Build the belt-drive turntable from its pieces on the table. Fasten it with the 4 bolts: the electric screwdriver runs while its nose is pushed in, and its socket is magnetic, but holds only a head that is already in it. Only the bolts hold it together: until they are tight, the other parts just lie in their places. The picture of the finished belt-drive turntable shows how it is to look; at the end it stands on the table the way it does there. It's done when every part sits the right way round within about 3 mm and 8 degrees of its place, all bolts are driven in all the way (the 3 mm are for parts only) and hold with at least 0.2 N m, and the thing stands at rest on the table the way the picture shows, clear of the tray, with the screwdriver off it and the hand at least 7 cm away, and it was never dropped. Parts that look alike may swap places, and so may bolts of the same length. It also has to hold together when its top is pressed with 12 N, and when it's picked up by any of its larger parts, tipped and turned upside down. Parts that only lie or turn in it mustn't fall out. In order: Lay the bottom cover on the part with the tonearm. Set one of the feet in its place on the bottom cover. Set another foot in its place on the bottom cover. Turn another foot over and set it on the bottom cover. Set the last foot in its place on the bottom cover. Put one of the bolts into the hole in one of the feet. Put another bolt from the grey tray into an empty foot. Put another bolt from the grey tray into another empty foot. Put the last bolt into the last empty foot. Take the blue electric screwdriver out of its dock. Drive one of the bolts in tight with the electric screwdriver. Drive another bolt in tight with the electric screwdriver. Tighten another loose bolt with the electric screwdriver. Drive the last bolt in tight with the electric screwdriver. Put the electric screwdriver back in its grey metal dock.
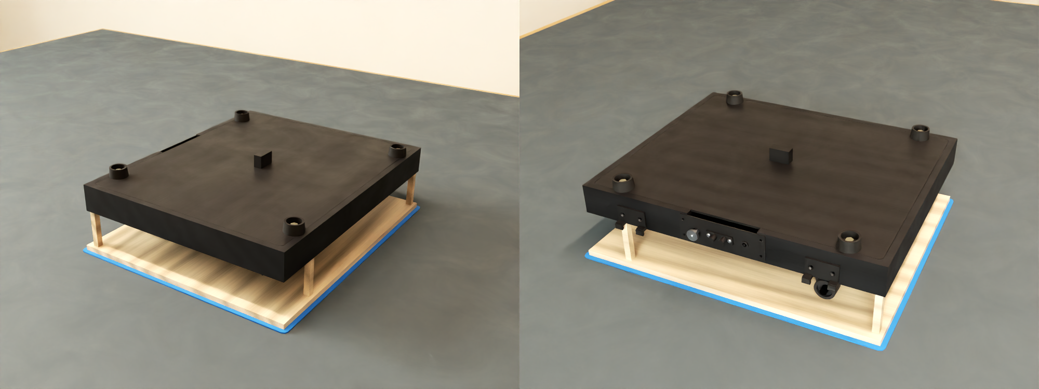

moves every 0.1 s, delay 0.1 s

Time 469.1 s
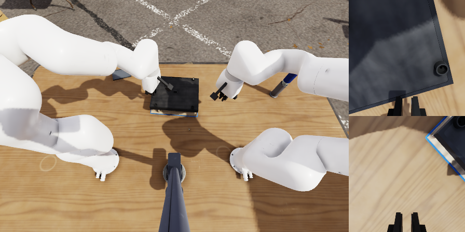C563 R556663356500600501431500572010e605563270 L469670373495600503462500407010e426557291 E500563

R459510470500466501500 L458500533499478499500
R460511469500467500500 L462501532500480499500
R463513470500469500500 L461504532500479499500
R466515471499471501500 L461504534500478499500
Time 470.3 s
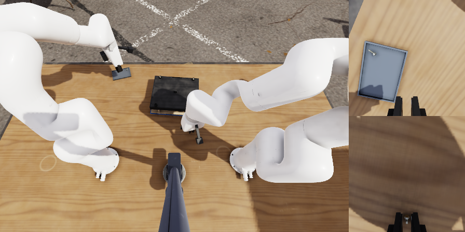C563 R520689325501600500404501473010e587557292 L416675416500600499556499417010e407565323 E500563

L481503517501489500500
L488502510501494500500
L496500504500498500500
R500500500
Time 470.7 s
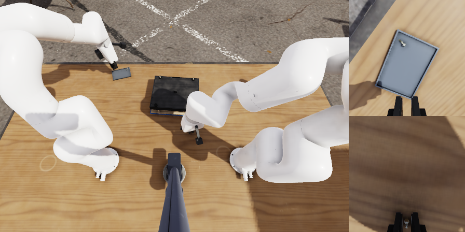C563 R520690326500600500403500474010e586557292 L411676421501600500565499424010e404568326 E500563

hold
hold
hold
hold
hold
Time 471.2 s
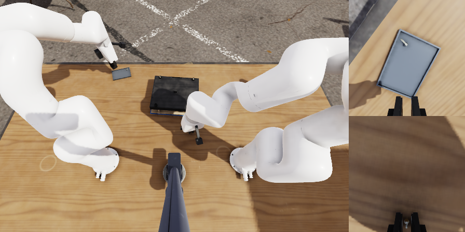C563 R520690326500600500403500474010e586557292 L410676421500600500565500424010e404568326 E500563

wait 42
R500502500
R500506500
R501508500
R501507500
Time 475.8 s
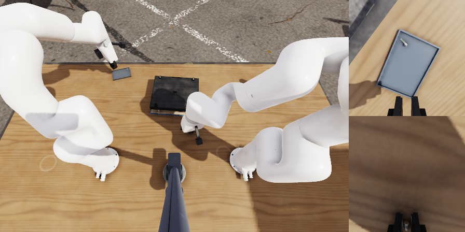C563 R520691326500600500403500474010e584557292 L410676421500600500565500424010e404568326 E500563

R500506500
R500506500
R500504500
R500503500500499500500
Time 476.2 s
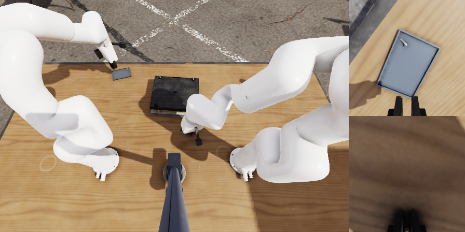C563 R520694326500600500403500474010e580557294 L410676421500600500565500424010e404568326 E500563

hold
R500502500
R500501500
hold
